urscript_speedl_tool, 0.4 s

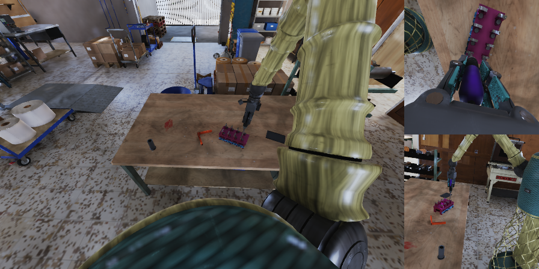R 300 586 684, -1 100 -1, 47 1 88, 29. Base. Head -27 47. Camera 1618, 0 73 68, 100 0 0

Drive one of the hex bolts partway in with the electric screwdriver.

speedl(in_tool([-0.018, -0.016, -0.007, 0.00, 0.00, 0.00]), a=5)
rq_move(222)
set_base([0.000, 0.000, 0.000])
set_head([0.00, 0.00])
